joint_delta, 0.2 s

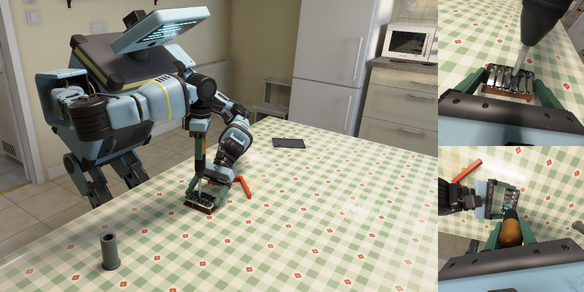R joints 128 27 -84 100 -82 98 44, 494 -93 957, -1 0 -100, 50 -87 0, 34. L joints 86 25 -75 95 -89 37 -38, 497 -81 791, 5 -86 -51, -100 -5 0, 104. Torso joints 350. Base. Camera 1109 -866 1429, -52 74 -41, 81 59 3

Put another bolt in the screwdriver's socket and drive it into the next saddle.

R501500501498501501499466 L500500500500499500500495 B500500500
